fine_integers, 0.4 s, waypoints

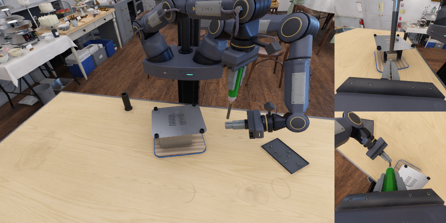R 479 262 329, 0 0 -100, 79 -62 0, 27. L 478 269 131, 1 -96 -27, -100 -1 0, 2. Camera 1000 199 657, -71 -25 -66, -26 96 -8
47950,26229,32936,-28244,-13732,-8,2702,47762,26918,13088,14084,-14021,10749,170

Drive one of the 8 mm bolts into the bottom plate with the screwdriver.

47901,25981,31696,-28239,-13741,-11,0,47759,26916,13089,14085,-14022,10746,17
